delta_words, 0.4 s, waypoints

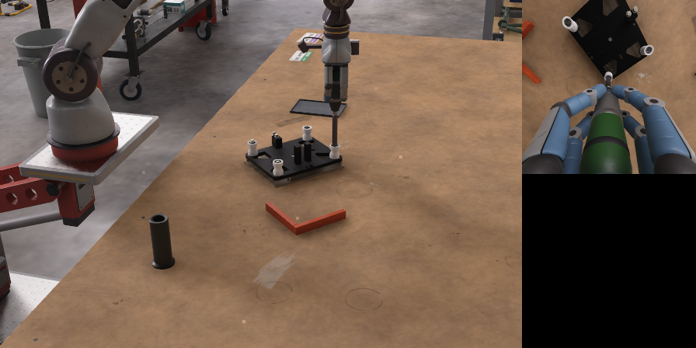R 154 733 1796, 0 100 0, 8 0 100, 5, tips 21 -11 145, 18 11 145, -18 4 145, -18 -7 145. Base. Camera 928, -2 46 89, 100 4 0

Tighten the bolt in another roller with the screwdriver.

R up 2 tipaway 0 close 5t498522488i500467478m500468477r500532478 B500500500
